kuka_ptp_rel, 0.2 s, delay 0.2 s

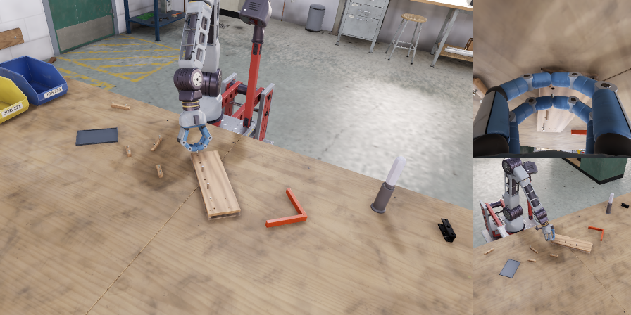R joints -17 3 140 29 22 -148, 681 162 36, 22 26 -94, -77 64 0, 0, tips 18 -7 130, 18 5 130, -18 7 130, -18 -7 130. Torso joints 206. Base. Camera 1561 660 764, -75 -29 -59, -42 90 9

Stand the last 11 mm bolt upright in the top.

PTP_REL {A1 -0.11, A2 0.66, A3 0.22, A4 1.07, A5 -0.79, A6 -1.05}
GRIP(0.6)
